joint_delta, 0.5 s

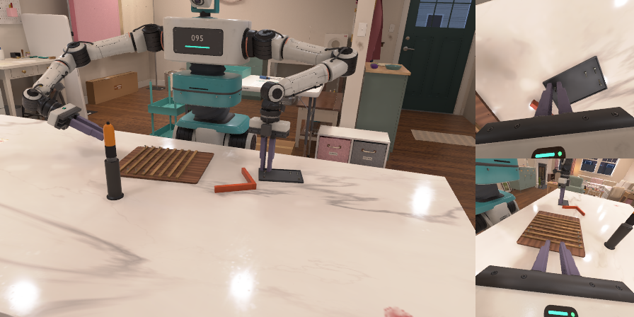R joints 70 54 -96 63 -26 83 -114, 450 -230 97, -22 87 -44, 97 24 0, 25. L joints 64 78 -88 125 -110 72 -135, 338 336 21, 4 0 -100, 8 100 0, 12. Torso joints 340. Base. Camera 1453 561 495, -89 -26 -37, -30 95 4

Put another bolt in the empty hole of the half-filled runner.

L493496496494493492502500
